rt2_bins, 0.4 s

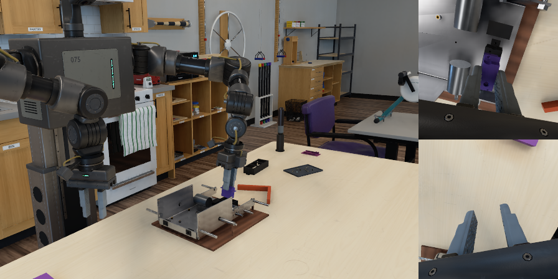R 429 -258 172, 0 0 -100, -91 -42 0, 33. L 495 245 95, -7 -12 -99, 6 99 -12, 19. Base. Camera 1217 -822 602, -58 77 -26, 80 60 -2

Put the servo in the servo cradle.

0 128 128 128 128 128 128 178 128 128 125 128 128 128 255 128 128 128
